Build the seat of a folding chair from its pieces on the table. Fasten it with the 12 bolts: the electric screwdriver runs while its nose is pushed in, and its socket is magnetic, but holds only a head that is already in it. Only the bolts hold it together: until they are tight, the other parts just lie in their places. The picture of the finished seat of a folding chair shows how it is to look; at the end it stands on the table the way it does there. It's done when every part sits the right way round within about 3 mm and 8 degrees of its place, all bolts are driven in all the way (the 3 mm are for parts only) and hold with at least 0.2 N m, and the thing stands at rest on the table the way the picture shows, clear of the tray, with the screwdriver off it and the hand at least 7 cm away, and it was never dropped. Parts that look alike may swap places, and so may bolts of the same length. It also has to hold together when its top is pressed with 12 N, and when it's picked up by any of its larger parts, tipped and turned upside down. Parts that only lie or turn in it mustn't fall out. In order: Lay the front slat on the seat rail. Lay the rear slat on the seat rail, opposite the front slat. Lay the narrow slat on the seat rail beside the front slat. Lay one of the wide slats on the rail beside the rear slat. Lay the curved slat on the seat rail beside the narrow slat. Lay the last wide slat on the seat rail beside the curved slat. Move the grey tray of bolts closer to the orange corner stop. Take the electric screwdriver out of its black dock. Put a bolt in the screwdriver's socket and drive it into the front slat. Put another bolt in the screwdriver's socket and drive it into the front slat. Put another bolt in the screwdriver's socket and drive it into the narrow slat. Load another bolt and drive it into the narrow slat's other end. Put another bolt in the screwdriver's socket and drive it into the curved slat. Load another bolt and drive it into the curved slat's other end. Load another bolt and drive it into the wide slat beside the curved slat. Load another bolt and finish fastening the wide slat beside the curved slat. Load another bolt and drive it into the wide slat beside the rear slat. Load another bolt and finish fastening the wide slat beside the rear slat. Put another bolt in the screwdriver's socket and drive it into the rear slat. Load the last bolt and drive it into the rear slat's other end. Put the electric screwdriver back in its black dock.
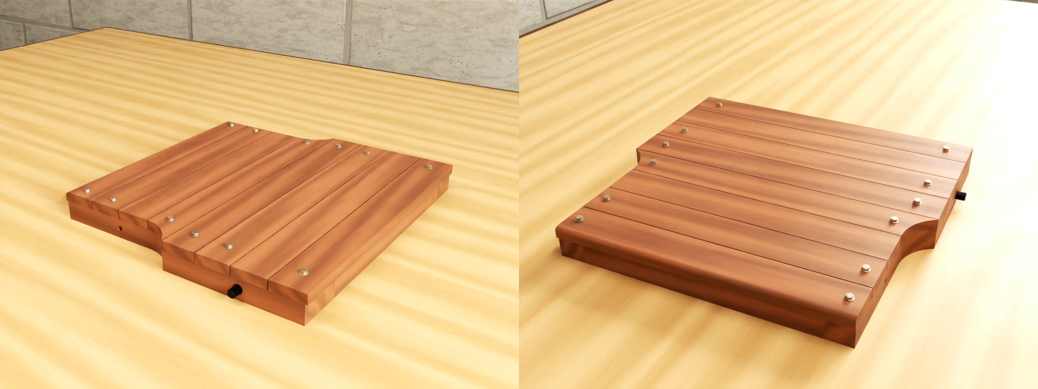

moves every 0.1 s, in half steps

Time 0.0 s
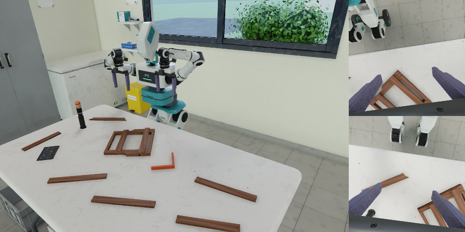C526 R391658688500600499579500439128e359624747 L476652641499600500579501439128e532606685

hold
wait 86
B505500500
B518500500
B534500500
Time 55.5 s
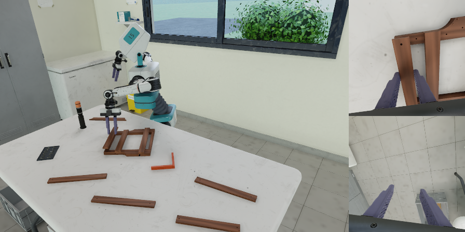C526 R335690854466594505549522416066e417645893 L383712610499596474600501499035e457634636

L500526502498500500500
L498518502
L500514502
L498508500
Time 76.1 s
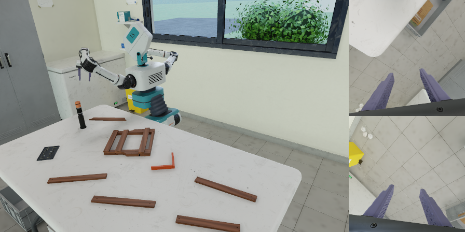C526 R397690892473594521501522402066e487645885 L295661762474594522405479477066e342608679

B495500500
B489500500
B483500500
B477500500
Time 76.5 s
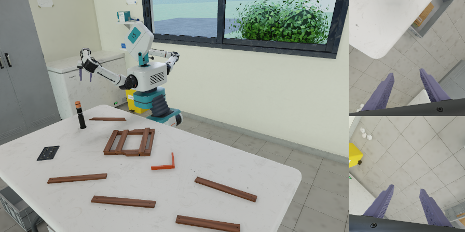C526 R401690888473594521501522402066e491645882 L300661759474594522405479477066e345608676

B472500500
B467500500
B462500500
B458500500
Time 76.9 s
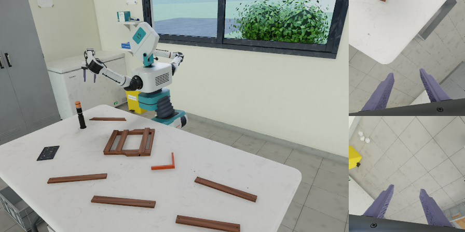C526 R413690879473594521501522402066e502645873 L312661749474594522405479477066e357608668

B453500500
B449500500
B445500500
B441500500
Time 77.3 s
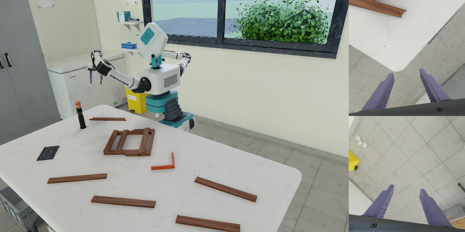C526 R431690865473594521501522402066e519645860 L330661735474594522405479477066e374608654

B438500500
B435500499
B433500499
B431500500
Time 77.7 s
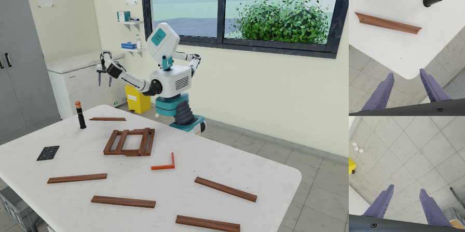C526 R454690847473594521501522402066e542645842 L352661718474594522405479477066e396608637

B429500500
B427500500
B427500500
B426500500
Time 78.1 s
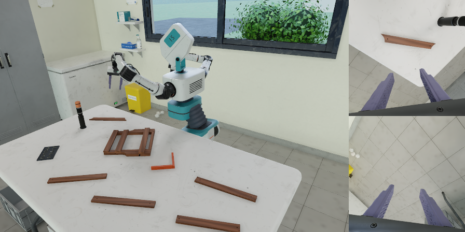C526 R479690828473594521501522402066e567645823 L378661698474594523405479477066e421608617

B426500500
B427500500
B428500500
B429500500
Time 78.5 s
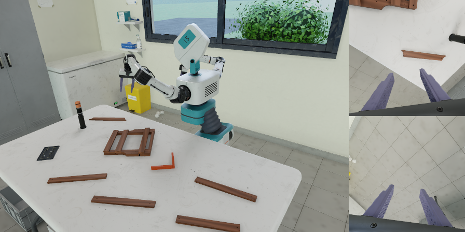C526 R505690808473594521501522402066e592645803 L403661678474594522405479477066e446608597

B430500500
B432500500
B435500499
B438500499
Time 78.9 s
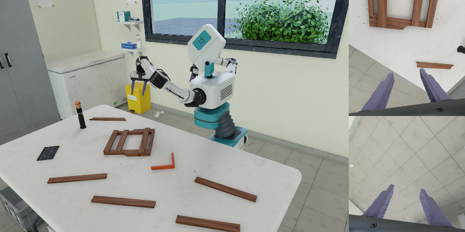C526 R528690790473594521501522402066e616645784 L426661660474594523405479477066e470608579

B441500500
B445500500
B449500500
B453500500
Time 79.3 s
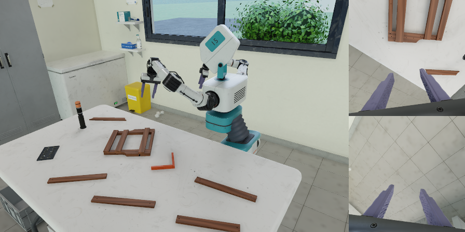C526 R547690775473594521501522402066e635645769 L445661646474594523405479477066e489608564

B457500500
B462500500
B467500500
B472500500
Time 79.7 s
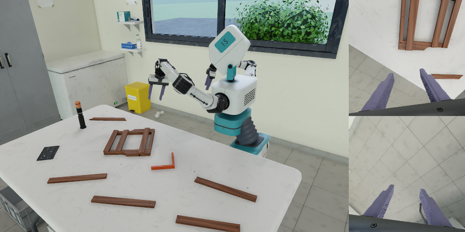C526 R559690765473594521501522402066e648645759 L457661636474594523405479477066e502608553

B477500500
B482500500
B488500500
B494500500
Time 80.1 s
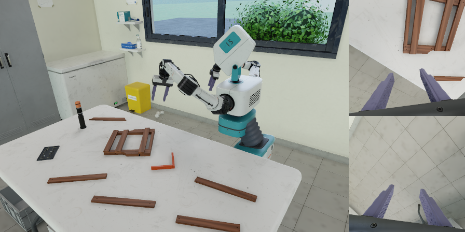C526 R565690761473594521501522402066e655645754 L463660632474594523405479477066e509608548

R498500500 L498502500 B499500503
R490500497500498500500 L498502492500498500500 B500500510
R478500493500496500500 L499500478500496500500 B500500521
R467500488500492500500 L500498462500492500500 B500500533
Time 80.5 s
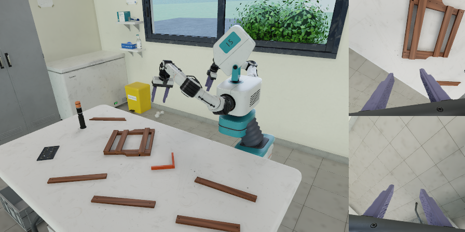C526 R556690758472594519507522403066e649644755 L463660622472594521407479471066e512609544

R457500484500490500500 L500500454500490500500 B500500544
R455500482500490500500 L503502452500490500500 B500500553
R459498480500492500500 L506500454500492500500 B499500561
R465500480500492500500 L508500460498492498500 B499500568
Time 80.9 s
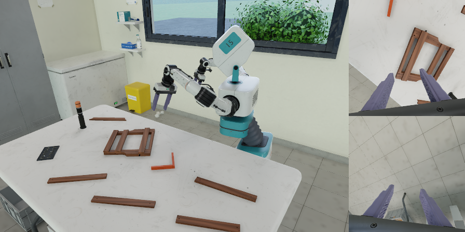C526 R525690743468594511530521407066e620642761 L467661588468594514416479449066e529615523

R473500481500494500500 L508500464498492498500 B500500573
R479500483500494502500 L507500474500494500500 B500500576
R485500487 L507500482 B500500578
R490500491502498500500 L507500488498498500500 B500500578
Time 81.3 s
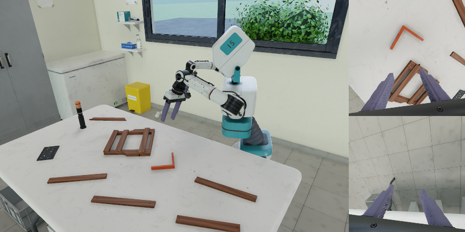C526 R497690717466594502554521419066e584642759 L482661553465594505433479429066e557618505

L504500494 B500500576
R502500502 L500500502 B500500572
R507498510498502502500 L495500510500502500500 B500500567
R511500517498504502500 L487500515500504500500 B500500560
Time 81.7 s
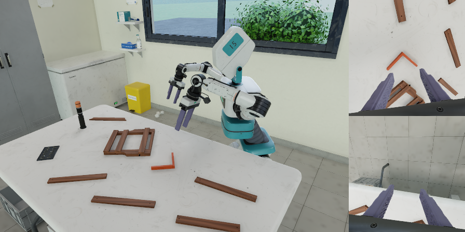C526 R480690693466594495570522431066e555641751 L500661529465594498449479416066e585618498

R513502521500504500500 L483500519500504500500 B500500552
R515500529500506500500 L479500523500506500500 B500500542
R516498535500508500500 L474500529500508500500 B500500532
R518500539500510500500 L468498532498508500500 B500500521
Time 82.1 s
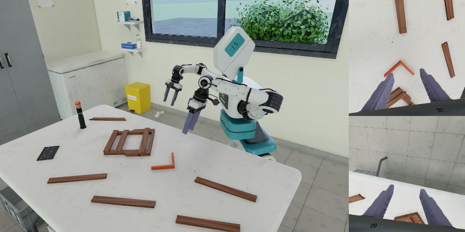C526 R476690684467594493574522436066e543643747 L507661522466594495455479413066e598614499

R520500543500510500500 L466500532498510500500 B500500510
R520500543500508500500 L466500534500510500500
R518500535500508500500 L472500529502508500500
R513500523 L483500519
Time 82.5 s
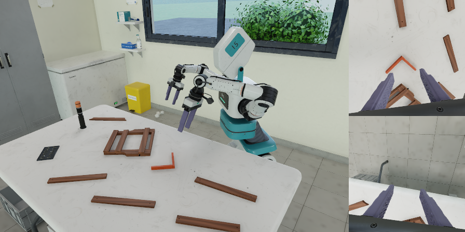C526 R480690691466594495570522432066e547645750 L501661528466594497450479416066e593609503

R505500510500502500500 L492500508500502502500
R502500504 L496498504
hold
L500500500
hold
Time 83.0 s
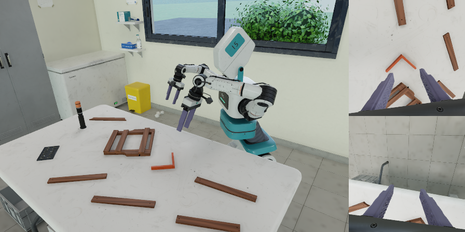C526 R480690692466594495570522432066e549646751 L500661529465594497450479416066e592608503

hold
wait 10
L500500496
L501500484498500502500
L502502464494500504460
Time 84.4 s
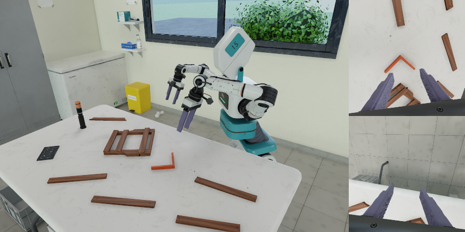C526 R480690692466594495570522432066e549646751 L500661526464593496450477416066e593609503

L503504438492498504460
L504502416488498505460
L505502400486498507500
L508506392484498507460
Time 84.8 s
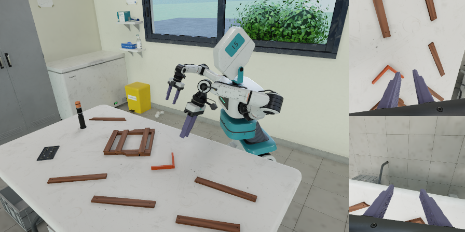C526 R480690692466594495570522432066e549646751 L501661507460591487452468418026e598615498

L512514388484500505479
L514520391482500503500
L518528393482500501500
L519534397482502499500
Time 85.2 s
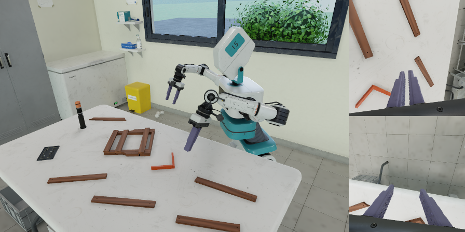C526 R480690692466594495570522432066e549646751 L505667484458588477452457423009e604627492

L521544401480504497500
L523552403478506495500
L523560407478510491500
L517568413479512487500
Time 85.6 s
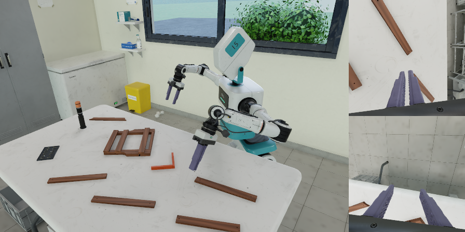C526 R480690692466594495570522432066e549646751 L509678463460586467445449434009e607645487

L506578426475516485500
L497584440473522483500
L488584453471526480500
L484572465469530478500e494514502
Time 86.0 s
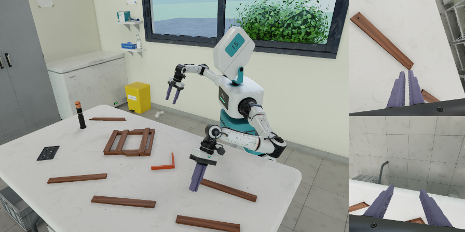C526 R480690692466594495570522432066e549646751 L508696451465583457428447455009e603664486

L473554481471532478500e478522503
L462540490473532479500
L452530501471534480500
L445520509469536480500
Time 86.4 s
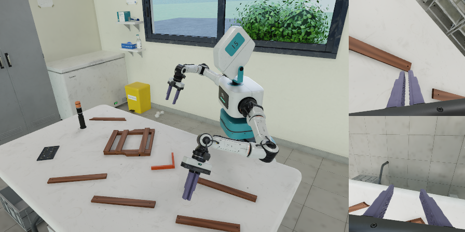C526 R480690692466594495570522432066e549645751 L499705449465579449413453487009e596671488

L437514519467538480500
L431510524467538480500
L428506530465538482500
L426504534463538482500
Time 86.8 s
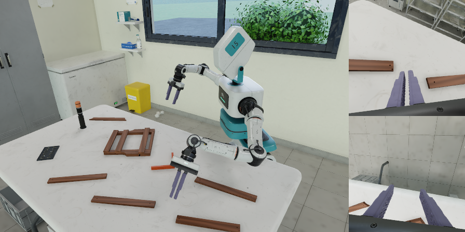C526 R480690692466594495570522432066e549645751 L484707455461570440408468524009e585678491

L424504538463536484500
L424504540463536486500
L428504542463534488500
L432506540465530488500
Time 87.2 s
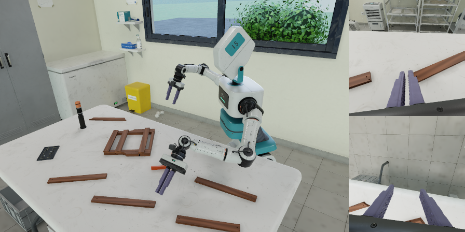C526 R480690692466594495570522432066e549645751 L468708464451557434416490553009e575683496

L448504531472522491500
L467502522482514495500
L485500511492508500500
L496502504
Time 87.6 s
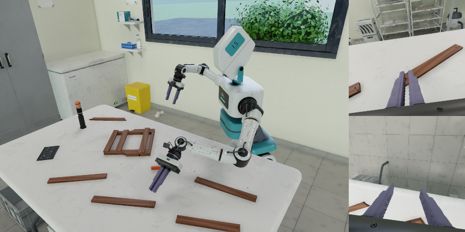C526 R480690692466594495570522432066e549645751 L462708468447551432421499561009e570685498

L500502500500500500500
hold
hold
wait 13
L496502496
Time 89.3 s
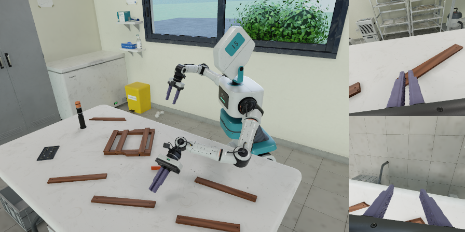C526 R480690692466594495570522432066e549645751 L462708468447551432421499561009e570685498

L491506487
L479512477
L466516464
L458520456
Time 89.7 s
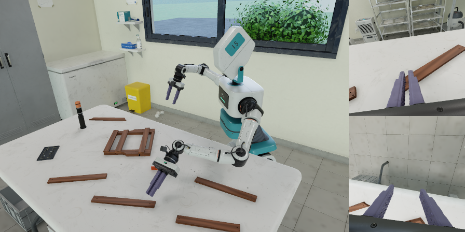C526 R480690692466594495570522432066e549645751 L457711463447551432421499561009e567686500

L456524456
L462528460
L474530469
L485528483
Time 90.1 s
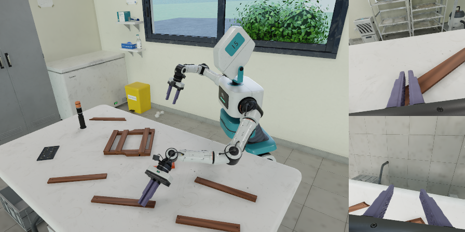C526 R480690692466594495570522432066e549645751 L449717454448551432421499561009e560686504

L494524502
L501516516
L504508530
L506508540
